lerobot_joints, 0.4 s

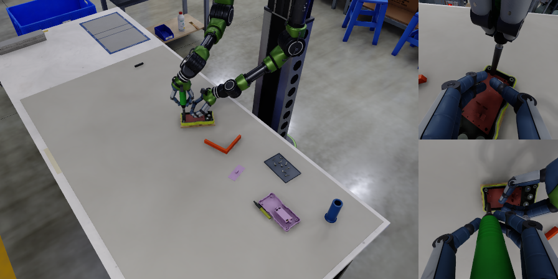R joints -31 19 66 -37 -68 -109, 562 2 902, -1 1 -100, -86 51 1, 19, tips 0 -18 144, 12 17 145, -12 19 146. L joints -24 -4 62 100 -24 0, 516 20 823, 83 -8 -55, -9 -100 0, 4, tips 0 11 146, 12 -10 147, -12 -10 147. Torso joints 796. Base. Camera 1236 1101 1995, -42 -55 -73, -80 61 0
{"right_j1.pos": -31.3, "right_j2.pos": 19.0, "right_j3.pos": 65.5, "right_j4.pos": -37.2, "right_j5.pos": -68.5, "right_j6.pos": -108.7, "right_grip.pos": 15, "right_thumb_x.pos": 0.0, "right_thumb_y.pos": -18.2, "right_thumb_z.pos": 144.4, "right_index_x.pos": 11.5, "right_index_y.pos": 17.2, "right_index_z.pos": 145.3, "right_middle_x.pos": -11.5, "right_middle_y.pos": 18.8, "right_middle_z.pos": 146.0, "left_j1.pos": -23.5, "left_j2.pos": -4.1, "left_j3.pos": 61.7, "left_j4.pos": 100.4, "left_j5.pos": -24.5, "left_j6.pos": -0.2, "left_grip.pos": 3, "left_thumb_x.pos": 0.0, "left_thumb_y.pos": 10.8, "left_thumb_z.pos": 145.6, "left_index_x.pos": 11.5, "left_index_y.pos": -9.9, "left_index_z.pos": 146.7, "left_middle_x.pos": -11.5, "left_middle_y.pos": -9.9, "left_middle_z.pos": 147.0, "t1.pos": 796.0, "forward.pos": 0.0, "left.pos": 0.0, "turn_left.pos": 0.0}

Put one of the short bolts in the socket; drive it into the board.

{"right_j1.pos": -31.4, "right_j2.pos": 19.0, "right_j3.pos": 64.5, "right_j4.pos": -37.4, "right_j5.pos": -67.8, "right_j6.pos": -108.1, "right_grip.pos": 4, "right_thumb_x.pos": 0.0, "right_thumb_y.pos": 8.7, "right_thumb_z.pos": 131.4, "right_index_x.pos": 11.5, "right_index_y.pos": -2.9, "right_index_z.pos": 136.6, "right_middle_x.pos": -11.5, "right_middle_y.pos": -7.1, "right_middle_z.pos": 134.2, "left_j1.pos": -23.5, "left_j2.pos": -4.0, "left_j3.pos": 61.8, "left_j4.pos": 100.2, "left_j5.pos": -24.5, "left_j6.pos": 0.1, "left_grip.pos": 3, "left_thumb_x.pos": 0.0, "left_thumb_y.pos": 10.2, "left_thumb_z.pos": 145.2, "left_index_x.pos": 11.5, "left_index_y.pos": -10.1, "left_index_z.pos": 146.7, "left_middle_x.pos": -11.5, "left_middle_y.pos": -10.0, "left_middle_z.pos": 147.0, "t1.pos": 795.7, "forward.pos": 0.0, "left.pos": 0.1, "turn_left.pos": 0.0}
